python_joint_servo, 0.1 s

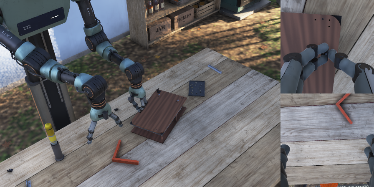R joints 47 -20 46 -13 -94 -76, 620 -48 1068, 0 0 -100, 0 100 0, 126, tips 0 -75 146, 12 74 147, -12 74 147. L joints 5 3 82 3 -87 21, 447 257 896, 0 1 -100, -93 -36 0, 0, tips 0 9 145, 12 -6 147, -12 -6 147. Torso joints 943. Base. Camera 1483 -465 2012, -63 45 -63, 63 77 -8
right.servo_j([0.819, -0.347, 0.802, -0.235, -1.649, -1.331])
right.gripper.move(0.126)
right.move_thumb(0.000, -0.075, 0.146)
right.move_index(0.012, 0.074, 0.147)
right.move_middle(-0.012, 0.074, 0.147)
left.servo_j([0.095, 0.051, 1.426, 0.049, -1.520, 0.360])
left.gripper.move(0.000)
left.move_thumb(0.000, 0.009, 0.145)
left.move_index(0.012, -0.006, 0.147)
left.move_middle(-0.012, -0.006, 0.147)
torso.move(0.943)
base.move(0.000, 0.000, 0.000)

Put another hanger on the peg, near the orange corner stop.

right.servo_j([0.826, -0.349, 0.788, -0.237, -1.643, -1.326])
left.servo_j([0.097, 0.056, 1.421, 0.056, -1.518, 0.359])
left.move_thumb(0.000, 0.006, 0.144)
left.move_index(0.012, -0.003, 0.146)
left.move_middle(-0.012, -0.003, 0.146)
base.move(0.000, -0.027, 0.000)
